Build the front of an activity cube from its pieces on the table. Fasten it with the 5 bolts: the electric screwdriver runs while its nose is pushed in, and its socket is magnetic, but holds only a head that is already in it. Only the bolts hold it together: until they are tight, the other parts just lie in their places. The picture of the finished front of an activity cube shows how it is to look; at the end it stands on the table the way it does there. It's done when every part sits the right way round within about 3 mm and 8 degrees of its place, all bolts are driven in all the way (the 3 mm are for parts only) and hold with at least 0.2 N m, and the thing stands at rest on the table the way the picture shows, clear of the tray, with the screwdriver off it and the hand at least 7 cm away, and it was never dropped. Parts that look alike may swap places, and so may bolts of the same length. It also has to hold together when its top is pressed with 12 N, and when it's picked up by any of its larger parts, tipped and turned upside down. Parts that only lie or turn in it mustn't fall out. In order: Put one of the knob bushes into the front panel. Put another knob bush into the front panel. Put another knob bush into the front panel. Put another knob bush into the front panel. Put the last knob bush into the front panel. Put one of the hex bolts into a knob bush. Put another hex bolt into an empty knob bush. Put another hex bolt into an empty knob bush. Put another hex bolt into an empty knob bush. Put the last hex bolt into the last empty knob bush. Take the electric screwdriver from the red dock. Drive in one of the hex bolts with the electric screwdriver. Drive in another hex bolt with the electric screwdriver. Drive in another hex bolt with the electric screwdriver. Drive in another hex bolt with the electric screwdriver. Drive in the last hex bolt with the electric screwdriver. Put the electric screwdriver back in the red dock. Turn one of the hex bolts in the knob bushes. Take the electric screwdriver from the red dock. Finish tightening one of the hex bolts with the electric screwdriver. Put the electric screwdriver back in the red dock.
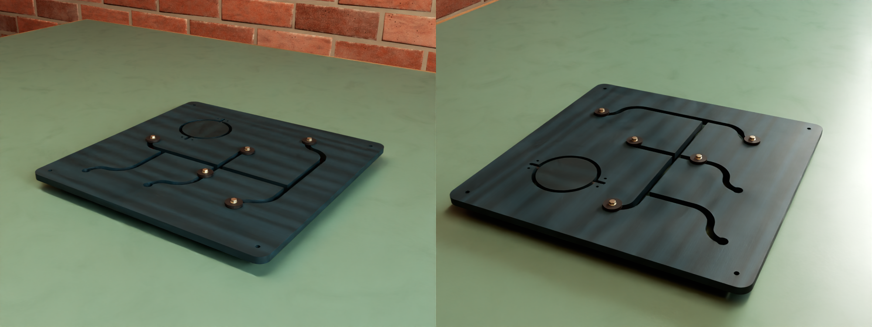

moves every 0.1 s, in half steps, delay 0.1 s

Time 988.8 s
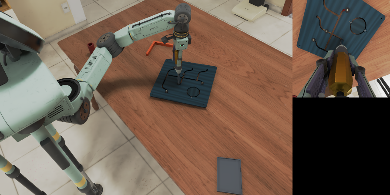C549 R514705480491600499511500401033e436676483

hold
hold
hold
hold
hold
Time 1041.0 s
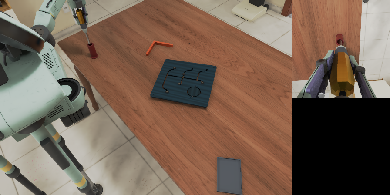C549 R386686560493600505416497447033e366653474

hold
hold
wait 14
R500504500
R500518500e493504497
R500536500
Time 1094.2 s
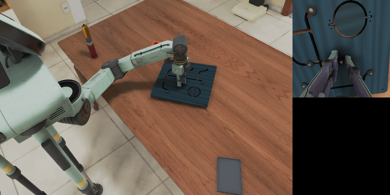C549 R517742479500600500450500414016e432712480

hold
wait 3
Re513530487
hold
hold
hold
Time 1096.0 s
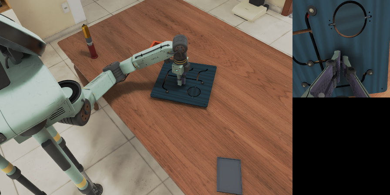C549 R517742479500600500450500414004e433715479

hold
hold
hold
hold
hold
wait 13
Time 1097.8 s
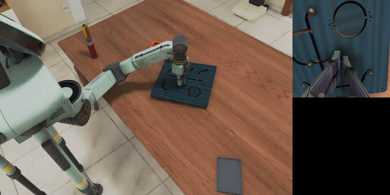C549 R517742479500600500450500414004e433715479

hold
hold
hold
hold
hold
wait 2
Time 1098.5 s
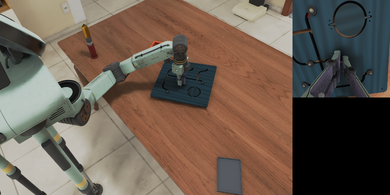C549 R517742479500600500450500414004e433715479

hold
hold
hold
hold
hold
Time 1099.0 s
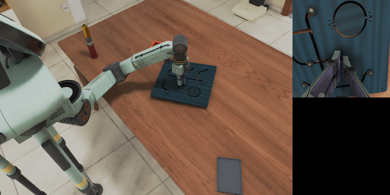C549 R517742479500600500450500414004e433715479

hold
hold
hold
hold
hold
hold
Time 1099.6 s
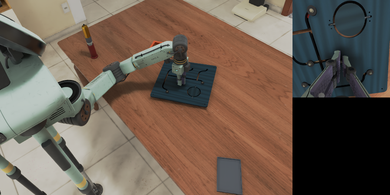C549 R517742479500600500450500414004e433715479

hold
hold
hold
hold
hold
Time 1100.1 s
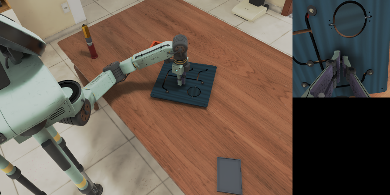C549 R517742479500600500450500414004e433715479

hold
hold
hold
hold
hold
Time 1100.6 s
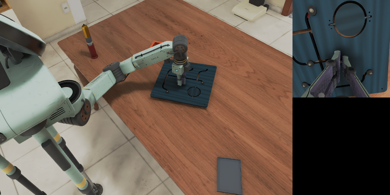C549 R517742479500600500450500414004e433715479

hold
hold
hold
hold
hold
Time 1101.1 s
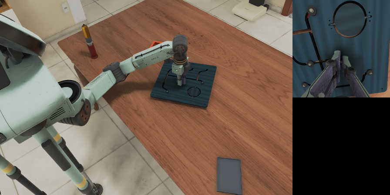C549 R517742479500600500450500414004e433715479

hold
hold
hold
hold
hold
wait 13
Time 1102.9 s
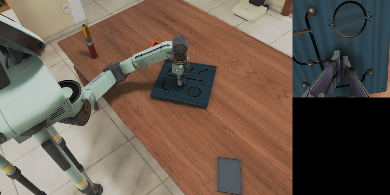C549 R517742479500600500450500414004e433715479

hold
hold
hold
hold
hold
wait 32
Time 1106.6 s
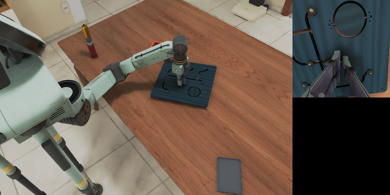C549 R517742479500600500450500414004e433715479

hold
hold
R500504500
R500510500
R500516500
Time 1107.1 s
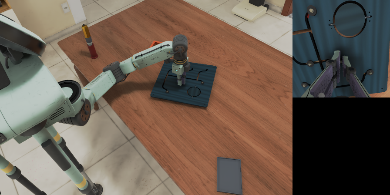C549 R517742479500600500450500414004e433715479

R500520500
R500524500
R500526500
R500528500498498502500
R500530500498494502500
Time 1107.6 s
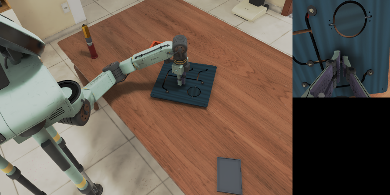C549 R517742479500600501450501413004e433716478

R500530500498488500500
R500530502498482500500
R500530502498480500500
R500530502498478502500
R500530502498476502500
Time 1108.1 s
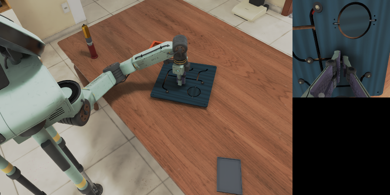C549 R517742479500600501463501407004e434717478

R500530502498474500500
R500530502498476500500
hold
hold
hold
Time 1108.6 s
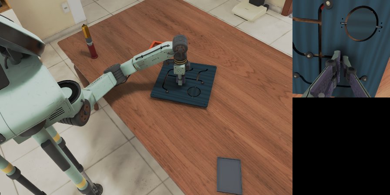C549 R517742479500600501476501403004e434718477

hold
hold
hold
hold
hold
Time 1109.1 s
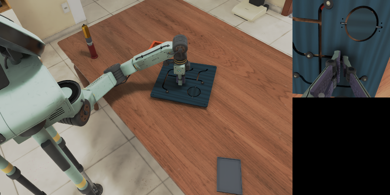C549 R517742479500600501476501403004e434718477

R500530500498498500500
hold
hold
hold
hold
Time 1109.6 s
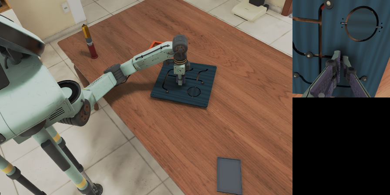C549 R517742479500600501477501403004e434718477

hold
hold
hold
hold
hold
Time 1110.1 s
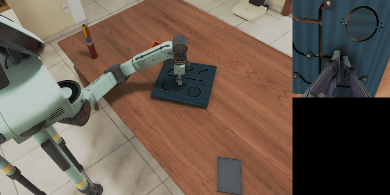C549 R517742479500600501477501403004e434718477

hold
hold
hold
hold
hold
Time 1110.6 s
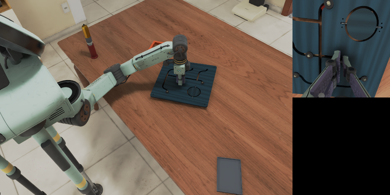C549 R517742479500600501477501403004e434718477

hold
hold
hold
hold
hold
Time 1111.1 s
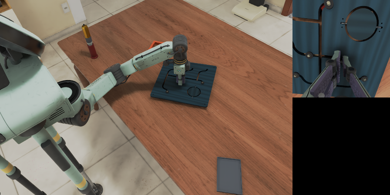C549 R517742479501600501477501403004e434718477

hold
hold
hold
hold
hold
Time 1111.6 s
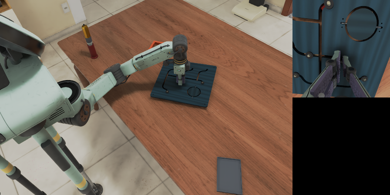C549 R517742479501600501477501403004e434718477

hold
hold
hold
hold
hold
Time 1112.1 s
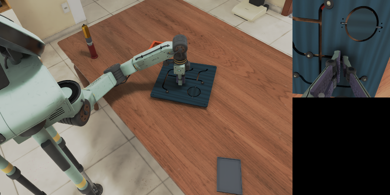C549 R517742479501600501477501403004e434718477

hold
hold
hold
hold
hold
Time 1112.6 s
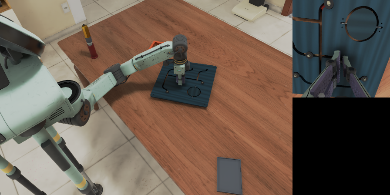C549 R517742479501600501477501403004e434718477

hold
hold
hold
hold
hold
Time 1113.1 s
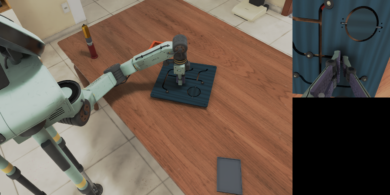C549 R517742479501600501477501403004e434718477

hold
hold
hold
hold
hold
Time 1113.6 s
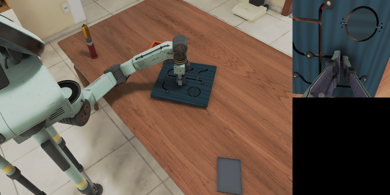C549 R517742479501600501477501403004e434718477

hold
hold
hold
hold
hold
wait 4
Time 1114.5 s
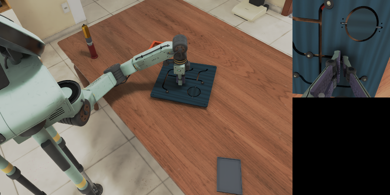C549 R517742479501600501477501403004e434718477

hold
hold
hold
hold
hold
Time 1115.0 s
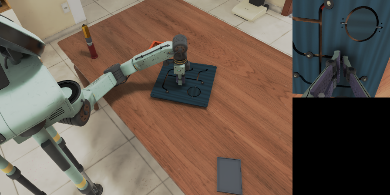C549 R517742479501600501477501403004e434718477

hold
hold
hold
hold
hold
